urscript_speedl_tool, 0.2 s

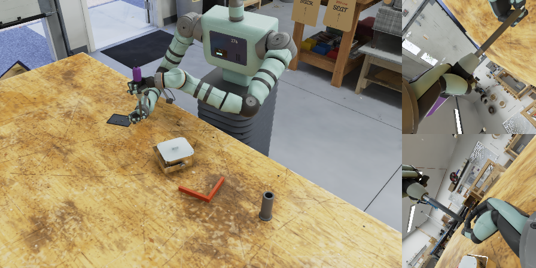R -249 877 1236, 54 -26 -80, -83 0 -56, 0, tips 14 33 90, 16 43 91, 6 37 59. L -285 718 1204, -78 6 -63, 62 -5 -78, 0, tips 30 -54 86, 16 -30 60, 5 -29 59. Base. Camera 1026, 0 61 79, 100 0 0

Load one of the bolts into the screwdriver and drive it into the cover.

speedl(in_tool([0.000, 0.000, 0.000, 0.00, 0.00, 0.00]), a=5) # right
rq_move(255) # right
set_thumb([0.000, 0.000, 0.000]) # right
set_index([0.000, 0.000, 0.000]) # right
set_middle([0.000, 0.000, 0.000]) # right
speedl(in_tool([-0.012, -0.001, -0.003, 0.00, 0.00, 0.00]), a=5) # left
rq_move(255) # left
set_thumb([0.000, 0.000, 0.000]) # left
set_index([0.000, 0.000, 0.000]) # left
set_middle([0.000, 0.000, 0.000]) # left
set_base([0.000, 0.000, 0.00])
